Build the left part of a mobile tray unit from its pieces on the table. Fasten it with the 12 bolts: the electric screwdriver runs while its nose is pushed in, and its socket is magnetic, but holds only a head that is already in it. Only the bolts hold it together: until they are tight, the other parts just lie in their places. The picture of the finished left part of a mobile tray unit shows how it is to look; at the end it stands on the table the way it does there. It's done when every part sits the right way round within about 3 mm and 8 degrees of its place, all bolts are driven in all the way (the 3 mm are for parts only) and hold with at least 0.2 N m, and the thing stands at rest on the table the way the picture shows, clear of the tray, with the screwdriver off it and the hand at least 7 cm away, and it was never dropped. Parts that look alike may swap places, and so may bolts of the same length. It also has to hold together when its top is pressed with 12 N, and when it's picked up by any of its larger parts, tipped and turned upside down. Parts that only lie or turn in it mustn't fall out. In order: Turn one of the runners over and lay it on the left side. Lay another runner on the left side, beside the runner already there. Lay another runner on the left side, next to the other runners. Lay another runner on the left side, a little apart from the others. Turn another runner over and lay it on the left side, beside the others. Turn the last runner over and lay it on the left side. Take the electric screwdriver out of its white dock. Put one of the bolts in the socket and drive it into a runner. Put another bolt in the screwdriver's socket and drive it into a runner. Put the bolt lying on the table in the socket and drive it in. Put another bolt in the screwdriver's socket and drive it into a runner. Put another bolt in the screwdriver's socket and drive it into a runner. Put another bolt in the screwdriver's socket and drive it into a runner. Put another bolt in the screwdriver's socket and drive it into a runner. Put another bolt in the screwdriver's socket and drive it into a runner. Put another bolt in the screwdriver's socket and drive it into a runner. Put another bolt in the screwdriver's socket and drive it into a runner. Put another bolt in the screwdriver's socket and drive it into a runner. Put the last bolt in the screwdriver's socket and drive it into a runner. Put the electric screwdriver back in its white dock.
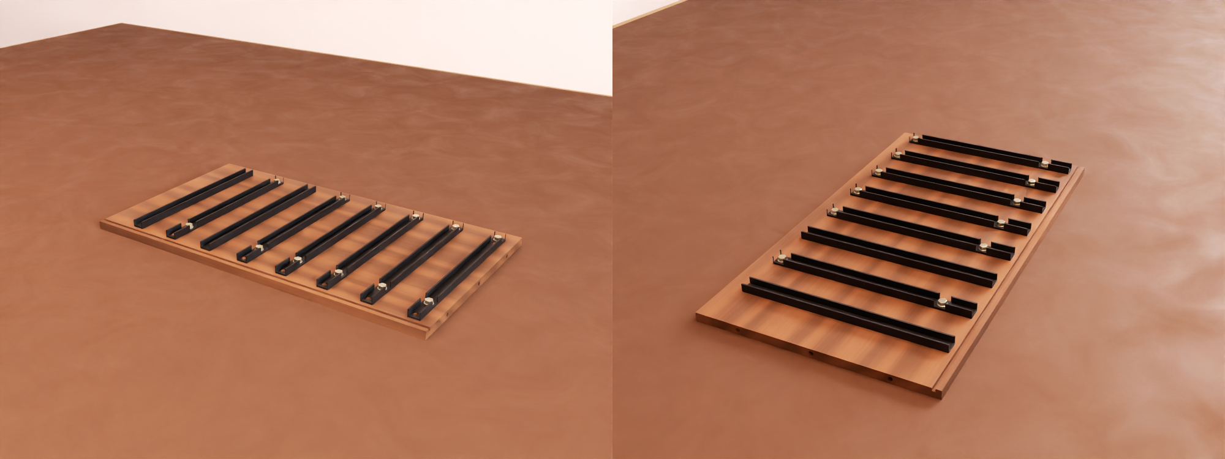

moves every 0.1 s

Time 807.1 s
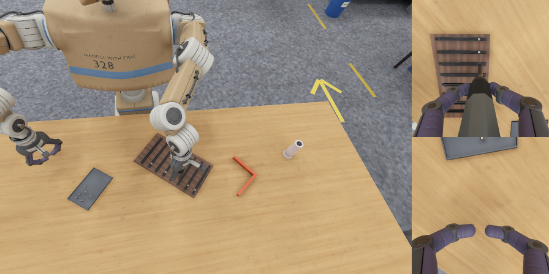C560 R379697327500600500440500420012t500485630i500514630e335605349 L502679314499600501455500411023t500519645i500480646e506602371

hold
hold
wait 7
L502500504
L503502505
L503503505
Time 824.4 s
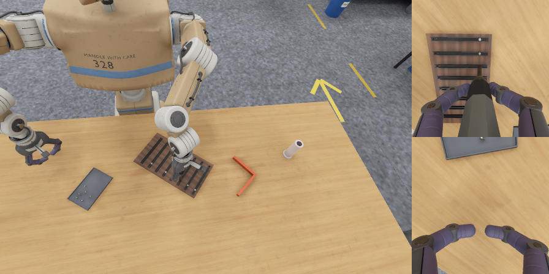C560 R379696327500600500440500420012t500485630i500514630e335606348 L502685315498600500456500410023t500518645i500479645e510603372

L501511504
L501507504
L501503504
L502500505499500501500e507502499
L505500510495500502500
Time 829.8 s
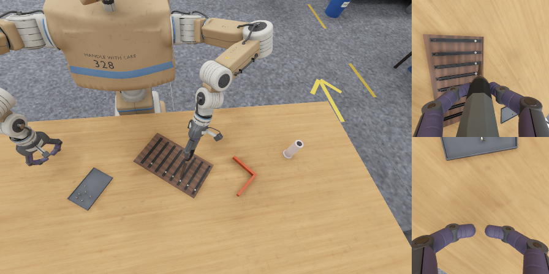C560 R379696327500600500440500420012t500485630i500514630e335605348 L510675329481590461460457419023t500519645i500480646e557599398

B499503536
B499504547
B499503546
B499502535
B500501518
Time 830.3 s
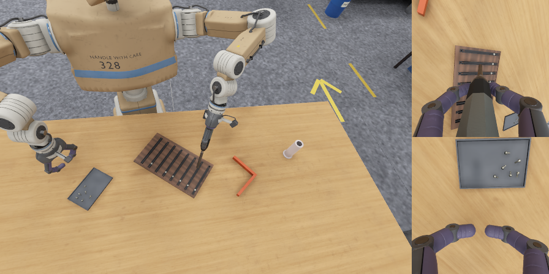C560 R396696321500600500452500412012t500485630i500514630e349605336 L525675342486590459471457415023t500519645i500480646e562599416

hold
hold
hold
hold
hold
L500498501
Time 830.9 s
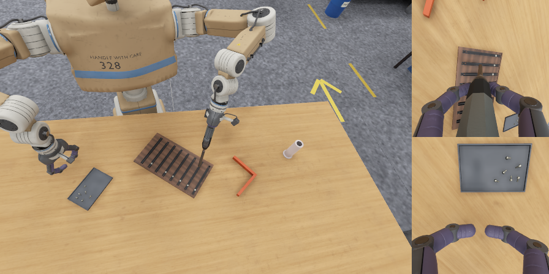C560 R397696320500600500453500412012t500485630i500514630e350605335 L526675343487590459472457414023t500519645i500480646e562599417

hold
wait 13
Rt500501501
R501499500500505500500t500501500i500498500
R502500499500513500500t500503498i500495498
R503501496501523500500t500504498i500494498
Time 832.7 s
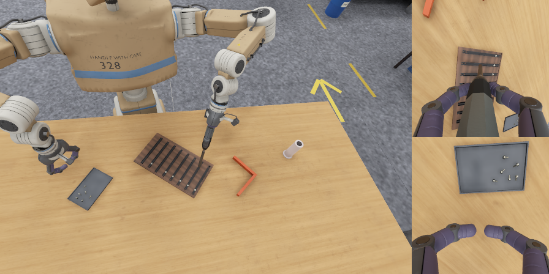C560 R398697320500600500445500416009t500487629i500512630e351606335 L526675342487590459472457414023t500519645i500480646e562599417

R504501494501531501500i500495498
R505502493501538501500t500503500
R506502492500541501500i500498499
R506503492500542501500t500498502i500503503e513500496
R506503491501542501500i500504503
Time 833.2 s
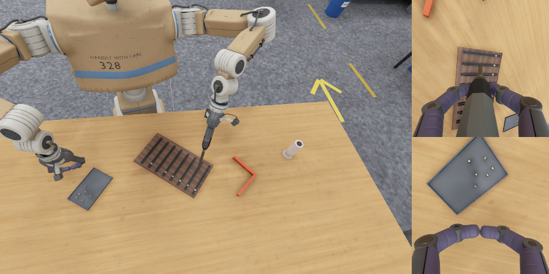C560 R400698316499600502405500468001t500490629i500508628e355608333 L526675342487590459472457414023t500519645i500480646e562599417

R506503491501543501500t500498501
R506503492500542501500
R506503491500542502500e513506496
R506503492501543502500e516502496
R506503492501543502500
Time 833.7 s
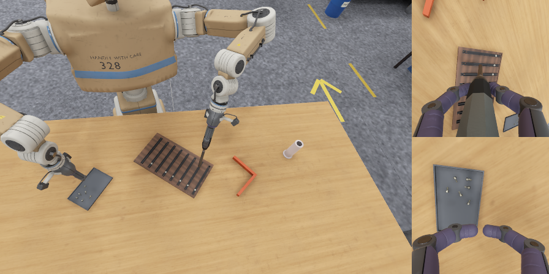C560 R404701311499600505410497544006t500488630i500511631e361610331 L526675342487590459472457414023t500519645i500480646e562599417

R506503492500542502500e514504497
R505504492500542503500
R506501491500543503500e516502498
R507501491501543503500
R507502492501542503500
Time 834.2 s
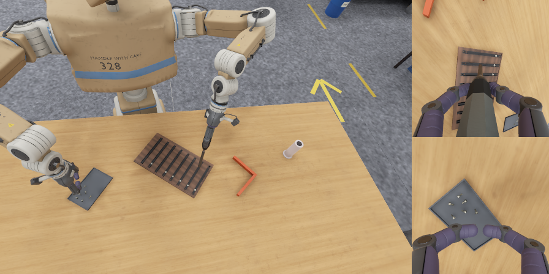C560 R408703307498600507466493594006t500488630i500511631e368612330 L526675343487590459472457414023t500519645i500480646e562600417

R506503493500542503500e516505498
R504503493500542503500
R505502491500543503500
R506503491501542504500e521506499
R506502491501543504500
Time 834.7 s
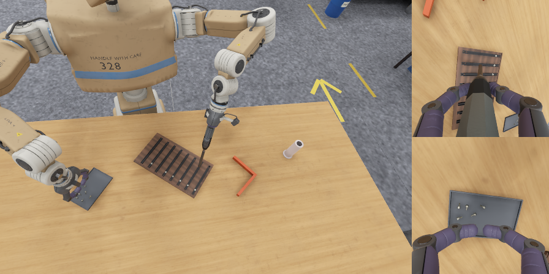C560 R411705302498600509541492591006t500488630i500511631e375615330 L526675342487590459472457414023t500519645i500480646e562600418

R506501492500543505500e522505500
R506501493500542505500
R505503492501541504500
R504505493501539504500e523510502
R504506494500536504500
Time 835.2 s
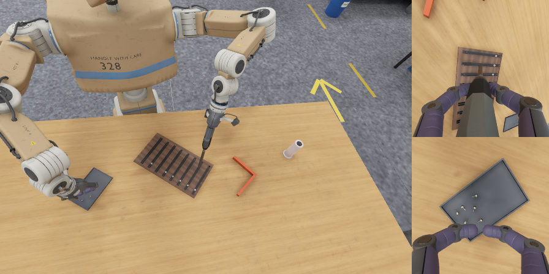C560 R415707297498599512593497537006t500488630i500511631e385619331 L526675342487590459472457414023t500519645i500480646e562600417

R502510496500527503500
R501515498500515501500
R500518500500507501500
R499517502
R499512503
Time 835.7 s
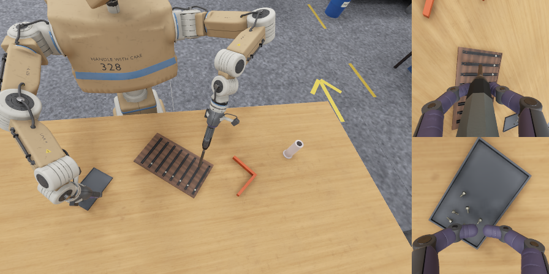C560 R416715295498599513599501510006t500488630i500511631e391627332 L526675342487590459472457414023t500519645i500480646e562600418

hold
R499500502
hold
hold
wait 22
R498499503499501500500
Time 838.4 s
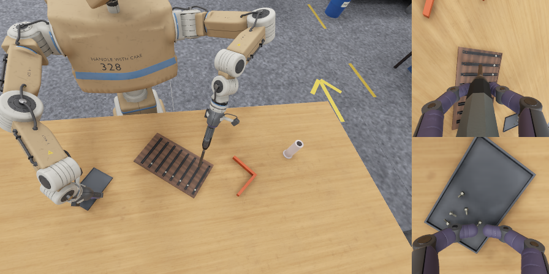C560 R417716295498599513599501510006t500488630i500511631e392628332 L526675342486590459472457414023t500519645i500480646e562600418

R496500503499502500500
R495501504500503500500
R497501504500503499500
R498501503
R498501503500500500500
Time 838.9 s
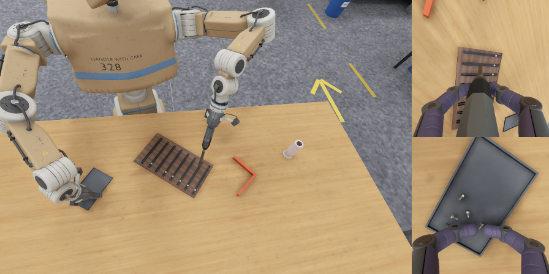C560 R415718296499599512600500506006t500488630i500511631e388628331 L526675342487590459472457414023t500519645i500480646e562600418

R499502503
R499502502
hold
R498500502
hold
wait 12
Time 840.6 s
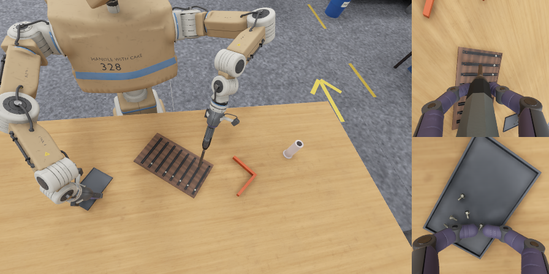C560 R416719296499599512600500507006t500489630i500511630e389629331 L526675343486590459472457414023t500519645i500480646e562600418

Rt500505500i500495500
hold
Rt500505500i500495500
Rt500499500i500499500
Rt500501499i500496498
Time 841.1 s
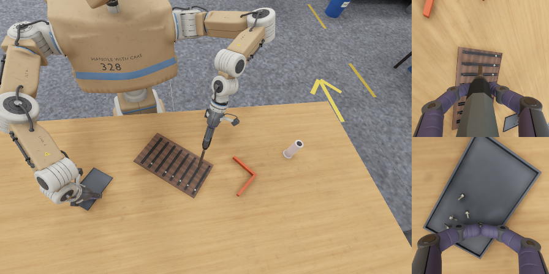C560 R416719296499599512600500507000t500493630i500507631e389629331 L526675343486590459472457414023t500519645i500480646e562600418

Rt500503497i500494496
Rt500503498
hold
R498497502
R498494503t500503498
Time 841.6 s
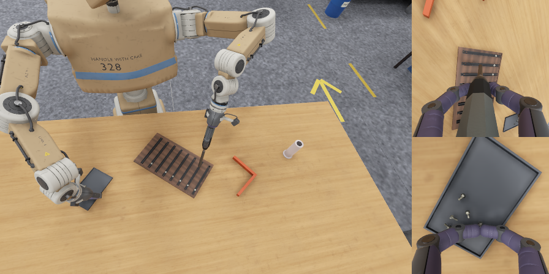C560 R415718296499599512600500507000t500493629i500506630e389629331 L526675342486590459472457414023t500519645i500480646e562600418

R499491503
R499490503
R499492503
R499496503
hold
hold
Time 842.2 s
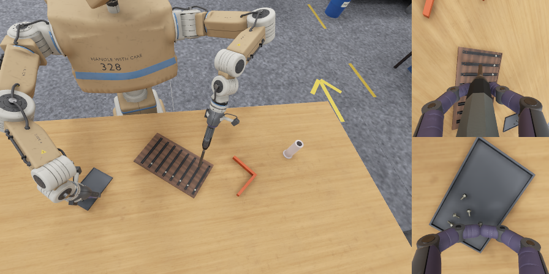C560 R415715296499599512600500507000t500493629i500506630e388626331 L526675342487590459472457414023t500519645i500480646e562600418

hold
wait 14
R499494503500501500500 L495496502501500500500
R501484504501502499500 L486493505503500499500
R505478509502507494500 L473488508505500498500
R513480520505515487500e464489497 L461483512508501497500
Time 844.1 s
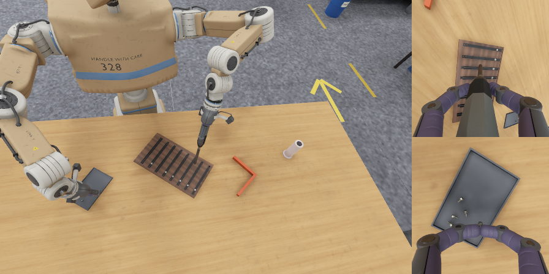C560 R418709298505599514600495499000t500493629i500506630e385623330 L519673344488592464471462412023t500519645i500480646e559597415

R520483529508523481500 L454479515510501496500
R527485534510527477500 L452480517510501496500
R530488536511529475500 L452483518511501496500
R530487536511530475500 L452484517511501496500
R529489536512529475500 L453486517511500496500
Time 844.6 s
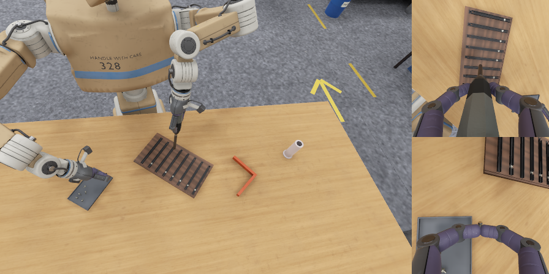C560 R432703315550585517579464450000t500493629i500506630e355631331 L494664352494598482468481407023t500519645i500480646e539586403

R530491538514528474500 L452488518510501496500
R531494539517526473500 L453490517510501497500e450491489
R531496538520523473500 L456492516510501497500e449490495
R530498537522520473500e481539525 L463495514508500498500
R531499537524518472500 L472496511506500498500
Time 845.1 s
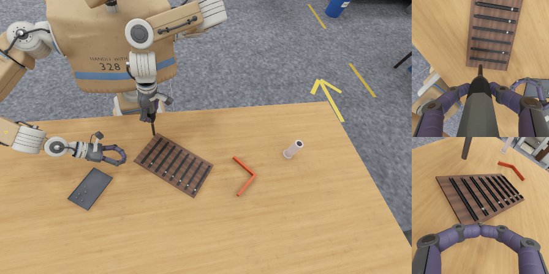C560 R448700335586549512533464412000t500493629i500506630e337651343 L471661359499600499467498406023t500519645i500480646e514580397

R531501536525515473500 L483497507504500499500
R532503536526513472500 L492498504
R529502533523510475500i500495497
R527500530518508480500
R524498526512505487500 L501498501
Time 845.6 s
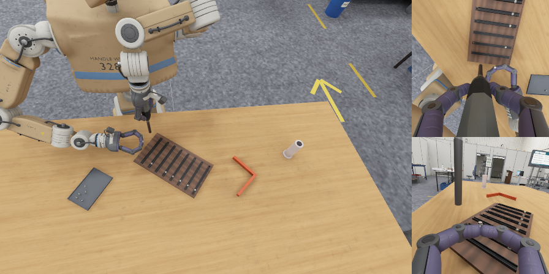C560 R463700351599509507507496400000t500493629i500506630e340673356 L467661360499600501467501406023t500519645i500480646e509580395

R520496524507503493500e515519510
R517496521503502496500
R515497518
R512497514
hold
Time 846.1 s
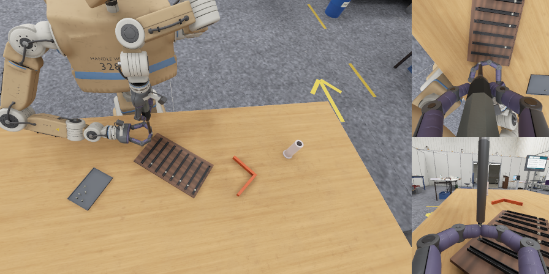C560 R470698360600503505505500400000t500493629i500506630e345681360 L467661360499600501467501406023t500519645i500480646e509581395

hold
hold
hold
Rt500503499
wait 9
Ri500494497
hold
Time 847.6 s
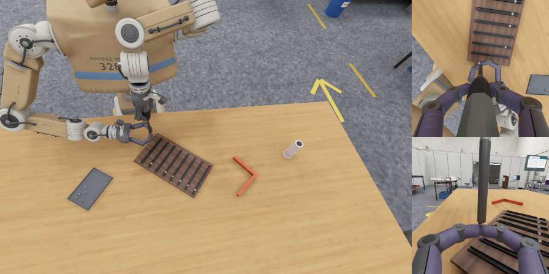C560 R470699360600504505505500400000t500493629i500506630e346681360 L467661360499600501467501406023t500519645i500480646e509581395

hold
hold
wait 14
R498497501
R494495501
R495495501
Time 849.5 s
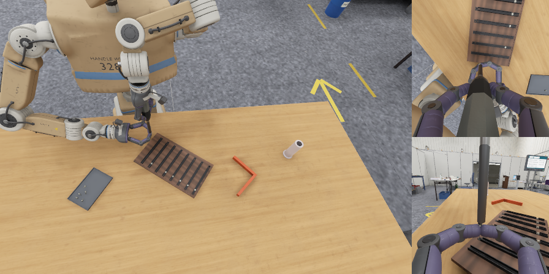C560 R468698360600504505505500400000t500493630i500506631e344680360 L467661360499600501467501406023t500519645i500480646e509581395

hold
hold
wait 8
R500498500
Ri500494496
R501497500
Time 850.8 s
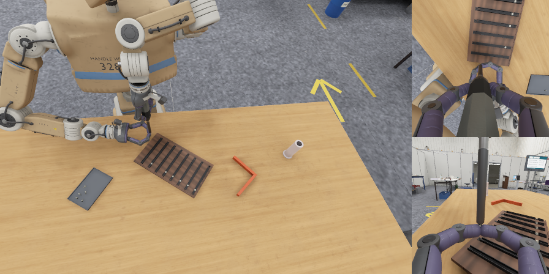C560 R468697360600504505505500400000t500493630i500506631e344680360 L467661360499600501467501406023t500519645i500480646e509581395

hold
R501497501
R501496501
hold
hold
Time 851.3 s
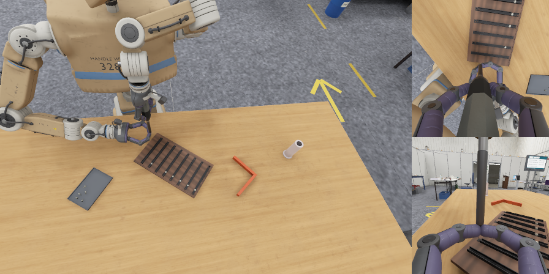C560 R468697359600504505505500400000t500493630i500506631e344679360 L467661360499600501467501406023t500519645i500480646e509580396

hold
hold
hold
R499499501500497500500
R498499501500492500500
R498499501500495500500
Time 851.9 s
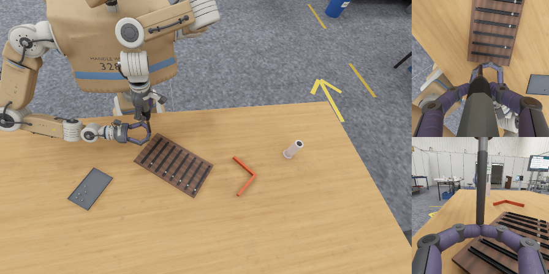C560 R468697360599503510510500400000t500493630i500506631e344678358 L467661360499600501467501406023t500519645i500480646e509581396

R499498501500504501500
R501498502500510501500
R502498502500511500500
R501499502500506500500
R500499501500497500500
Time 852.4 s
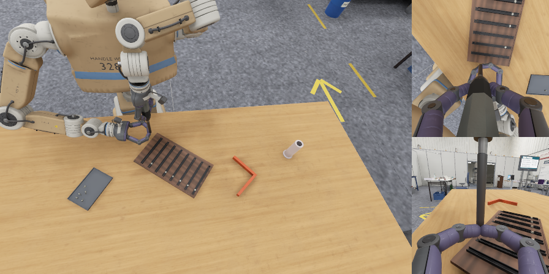C560 R468696360600504499499500400000t500493630i500506631e343681362 L467661360499600501467501406023t500519645i500480646e509581395

R500498501500493500500
R500498500
R500499501
R500502502
R501505501
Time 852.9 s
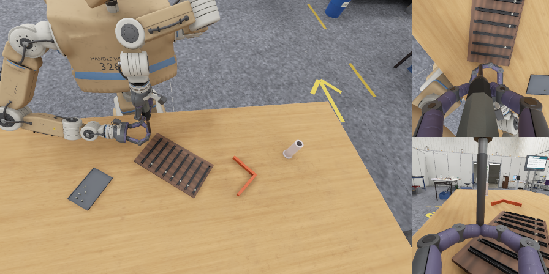C560 R468697360600503505505500400000t500493630i500506631e343679360 L467661360499600501467501406023t500519645i500480646e509581395

R501507500
R501505500
R501501501i500495497
Rt500503498
hold
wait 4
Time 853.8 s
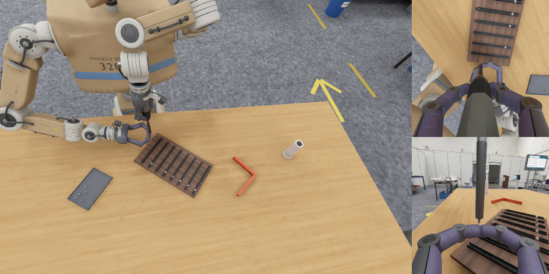C560 R468699359600504505505501400000t500494629i500505630e344680361 L467661360499600501467501406023t500519645i500480646e509581395

hold
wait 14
Li500534482
hold
hold
hold
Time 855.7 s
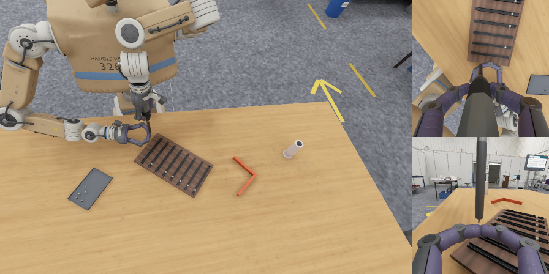C560 R468699359600504505505501400000t500494629i500505630e344680361 L467661360499600501467501406023t500519645i500480646e509581395

hold
hold
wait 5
Rt500500499i500498498
Rt500495500i500504499
Rt500492501i500508500
